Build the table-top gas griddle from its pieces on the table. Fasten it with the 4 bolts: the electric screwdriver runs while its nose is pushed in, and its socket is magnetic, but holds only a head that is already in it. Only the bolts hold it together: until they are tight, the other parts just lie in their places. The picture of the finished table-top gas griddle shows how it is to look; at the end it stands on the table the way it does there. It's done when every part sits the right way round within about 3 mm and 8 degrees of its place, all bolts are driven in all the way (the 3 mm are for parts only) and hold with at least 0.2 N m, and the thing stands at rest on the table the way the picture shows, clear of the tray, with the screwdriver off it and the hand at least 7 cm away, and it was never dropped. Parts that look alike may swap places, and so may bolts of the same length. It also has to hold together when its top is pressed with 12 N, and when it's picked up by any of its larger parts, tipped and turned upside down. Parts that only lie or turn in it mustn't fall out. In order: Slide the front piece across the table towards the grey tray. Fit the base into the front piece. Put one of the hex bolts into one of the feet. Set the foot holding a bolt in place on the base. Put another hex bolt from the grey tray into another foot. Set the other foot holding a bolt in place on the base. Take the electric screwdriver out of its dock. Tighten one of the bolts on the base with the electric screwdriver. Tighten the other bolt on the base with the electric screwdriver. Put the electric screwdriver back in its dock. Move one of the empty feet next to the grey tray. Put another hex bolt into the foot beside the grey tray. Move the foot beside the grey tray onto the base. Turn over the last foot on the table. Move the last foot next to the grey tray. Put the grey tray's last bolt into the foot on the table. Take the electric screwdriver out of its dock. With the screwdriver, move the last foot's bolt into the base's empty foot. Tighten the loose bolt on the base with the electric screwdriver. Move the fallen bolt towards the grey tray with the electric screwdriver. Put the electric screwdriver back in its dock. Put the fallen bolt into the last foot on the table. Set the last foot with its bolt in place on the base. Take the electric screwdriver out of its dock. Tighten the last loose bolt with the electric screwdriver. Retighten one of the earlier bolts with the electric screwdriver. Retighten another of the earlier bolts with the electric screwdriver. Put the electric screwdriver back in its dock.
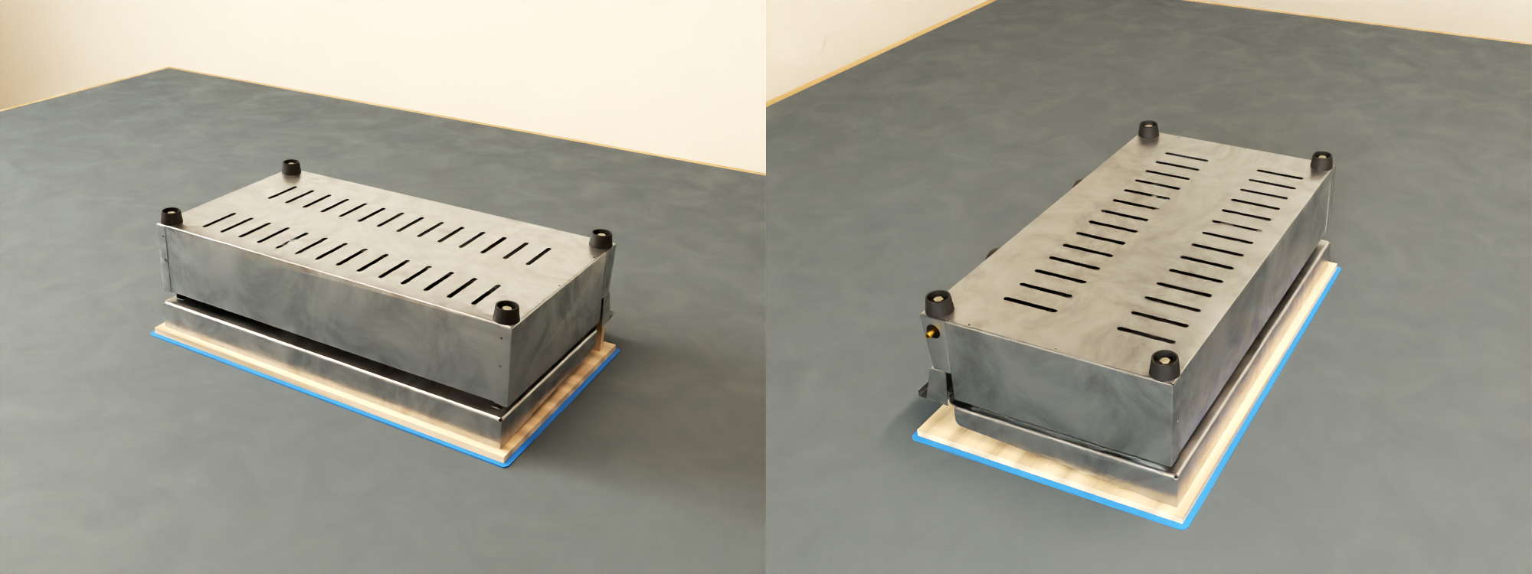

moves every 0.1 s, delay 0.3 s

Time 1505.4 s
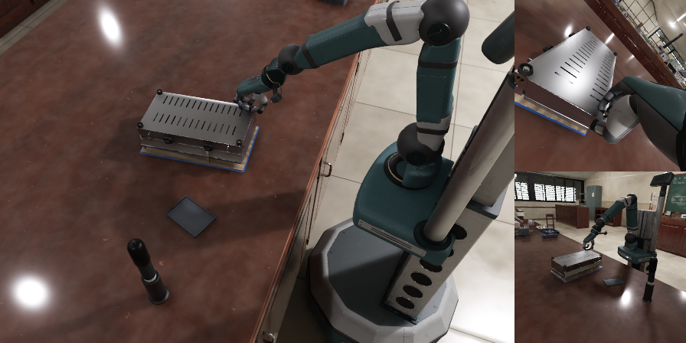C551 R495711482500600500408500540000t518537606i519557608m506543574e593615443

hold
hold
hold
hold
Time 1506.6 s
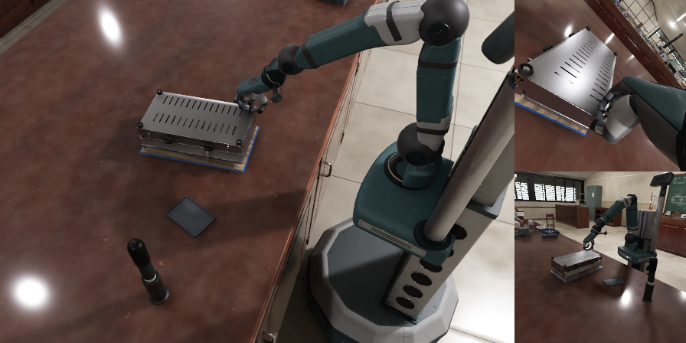C551 R495711482500600500408500540000t518537606i519557608m506543574e593615443

hold
hold
hold
hold
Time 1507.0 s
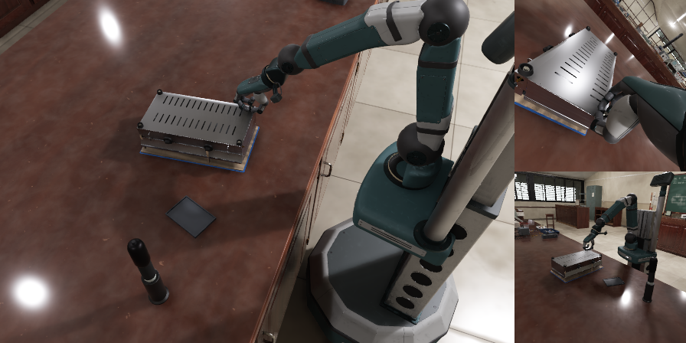C551 R495711482500600500408500540000t518537606i519557608m506543574e593615443

hold
hold
hold
hold
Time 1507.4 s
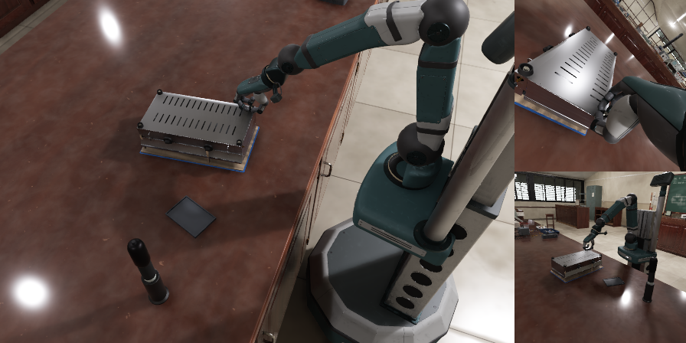C551 R495711482500600500408500540000t518537606i519557608m506543574e593615443

hold
hold
hold
hold
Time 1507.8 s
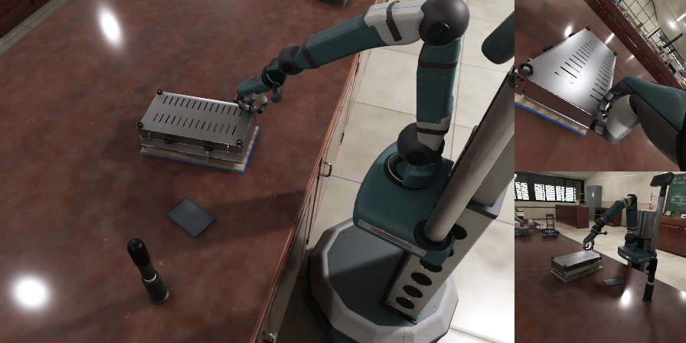C551 R495711482500600500408500540000t518537606i519557608m506543574e593615443

hold
hold
R501499501
R501499501500501500500
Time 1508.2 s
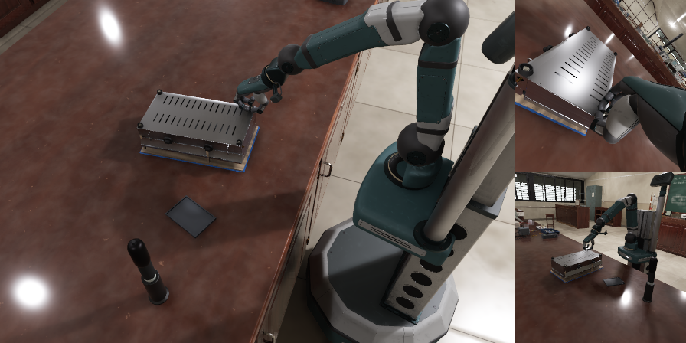C551 R495711482500600500408500540000t518537606i519557608m506543574e593615443

R501500502
hold
R500500502
hold
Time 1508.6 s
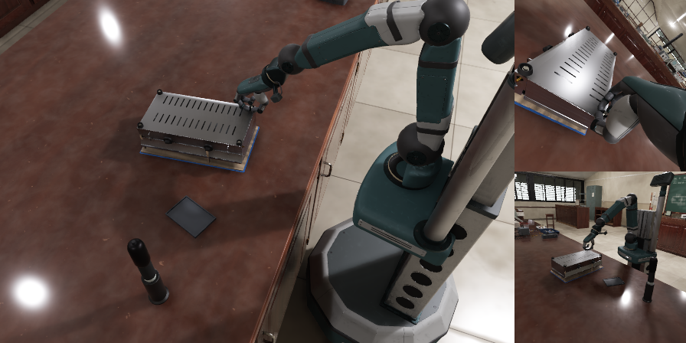C551 R495711482500600500409500541000t518537606i519557608m506543574e593615443

R501500502
hold
hold
hold
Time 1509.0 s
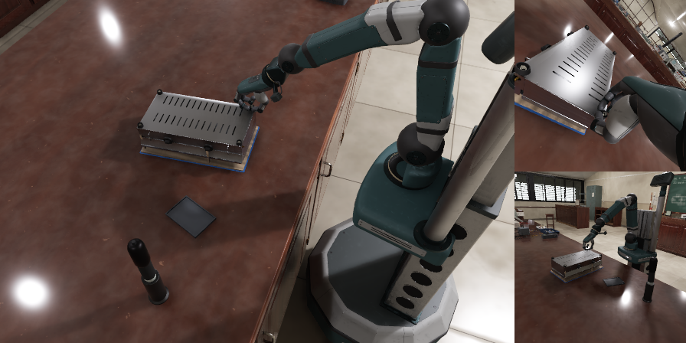C551 R495711483500600500409500541000t518537606i519557608m506543574e593615443

hold
hold
hold
hold
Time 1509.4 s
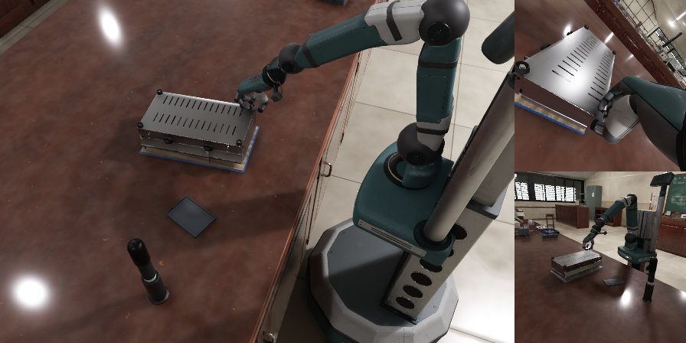C551 R496711483500600500409500541000t518537606i519557608m506543574e593615443

hold
hold
hold
hold
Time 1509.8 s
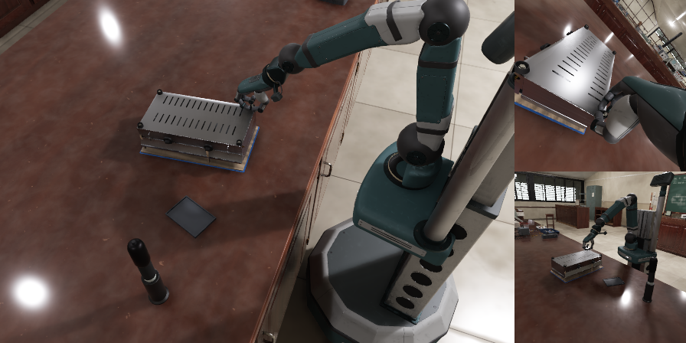C551 R496711483500600500409500541000t518537606i519557608m506543574e593615443

hold
hold
hold
hold
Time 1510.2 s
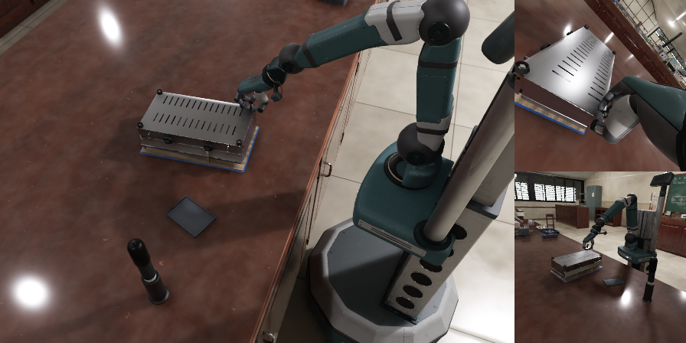C551 R496711483500600500409500541000t518537606i519557608m506543574e593615443

hold
hold
hold
hold
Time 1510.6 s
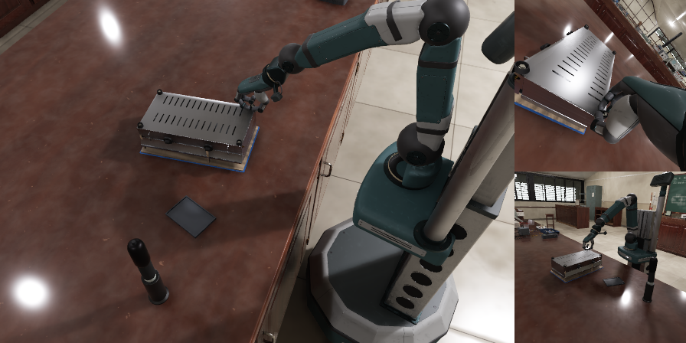C551 R496711483500600500409500541000t518537606i519557608m506543574e593615443

hold
hold
hold
hold
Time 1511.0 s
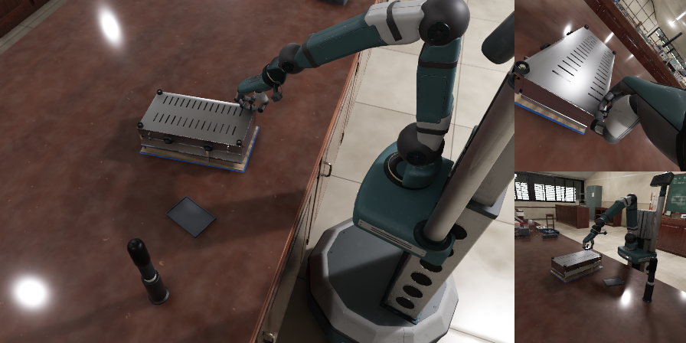C551 R496711483500600500409500541000t518537606i519557608m506543574e593615443

hold
hold
hold
hold
